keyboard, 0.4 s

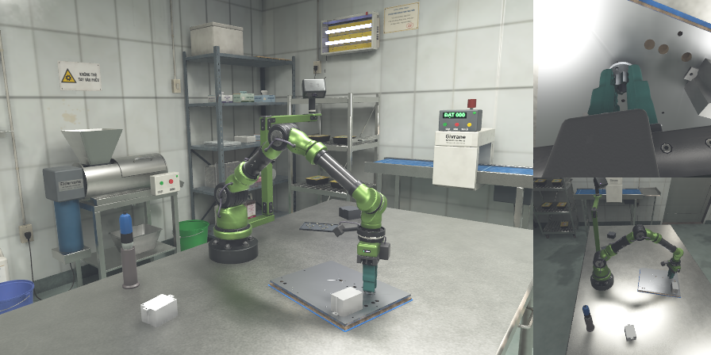R 256 458 962, 0 100 0, -43 0 -90, 14. Camera 1259, 0 18 98, 100 2 0

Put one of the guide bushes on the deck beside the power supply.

> f4 x14
